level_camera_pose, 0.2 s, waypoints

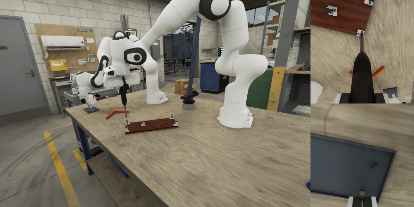R -578 361 1178, 4 100 5, 79 0 -61, 2. L -200 173 838, -11 96 26, -92 0 -39, 28. Camera 1168, -2 30 95, 100 7 0
R356590545504600505579500439002 L450543460489596526408500461028

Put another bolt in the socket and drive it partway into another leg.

R366588538512599512569500428000 L450543460488596526408500461000
